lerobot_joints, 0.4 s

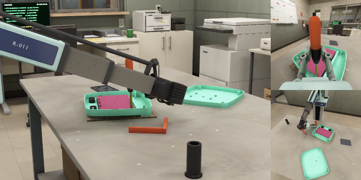R joints 5 69 139 139 83 -115 66, 654 147 152, -35 94 7, 94 35 5, 29. Torso joints 675. Base. Camera 56 -1239 473, 40 89 -23, 91 -41 -1
{"j1.pos": 5.2, "j2.pos": 68.6, "j3.pos": 139.1, "j4.pos": 139.1, "j5.pos": 83.1, "j6.pos": -115.0, "j7.pos": 65.6, "grip.pos": 31, "t1.pos": 675.0, "forward.pos": 0.0, "left.pos": 0.0, "turn_left.pos": 0.0}

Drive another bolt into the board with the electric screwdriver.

{"j1.pos": 5.1, "j2.pos": 68.4, "j3.pos": 139.5, "j4.pos": 139.5, "j5.pos": 84.0, "j6.pos": -115.1, "j7.pos": 65.8, "grip.pos": 0, "t1.pos": 675.2, "forward.pos": 0.0, "left.pos": -0.1, "turn_left.pos": 0.0}
